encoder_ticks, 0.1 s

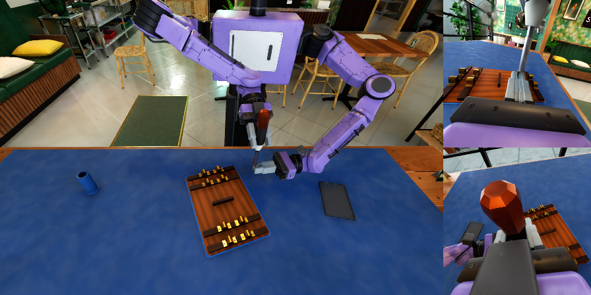R joints 115 17 58 121 14 76 -89, 513 28 229, 81 22 -54, 26 -96 0, 35. L joints 66 46 71 90 48 -47 39, 502 35 101, 26 -97 -1, -97 -26 0, 3. Torso joints 750. Base. Camera 989 -58 634, -74 -5 -68, -9 100 2
3360,2244,2712,3423,2205,2916,1038,35,2794,2570,2852,3072,2591,1515,2493,3,750,0,0,2048

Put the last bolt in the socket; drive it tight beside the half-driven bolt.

3361,2242,2711,3424,2205,2918,1037,26,2786,2569,2854,3072,2594,1514,2486,5,750,0,0,2048
